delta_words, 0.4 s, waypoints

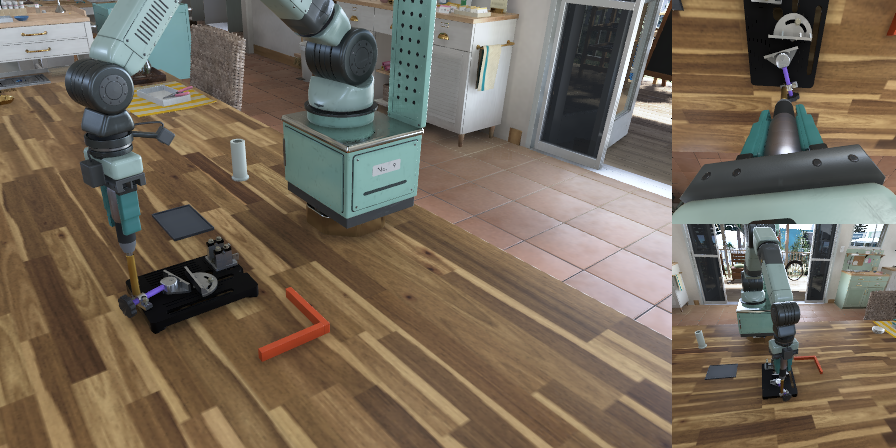R -347 427 796, -1 100 -1, 75 0 -67, 34. Camera 613, 0 47 88, 100 -1 0

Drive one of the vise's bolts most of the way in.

R right 2 down 5 away 1 tipright 1 close 34
